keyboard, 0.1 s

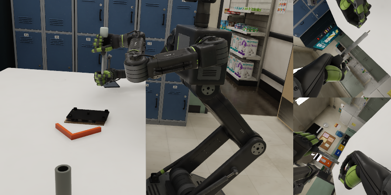R -173 366 1396, 49 -14 -86, -87 0 -50, 0, tips 18 42 106, 19 51 107, 7 44 67, -10 42 59, -21 40 54. L -241 211 1324, -81 5 -59, 57 -18 -80, 0, tips 35 -63 103, 20 -37 69, 5 -36 70, -9 -30 67, -21 -29 65. Base. Camera 507, 2 31 95, 100 -7 0

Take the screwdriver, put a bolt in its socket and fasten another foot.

R> a2 f1 w12 i5 j3 middle 0 0 -2 ring 0 1 -1 little 0 0 -1 L> a9 f5 s15 q1
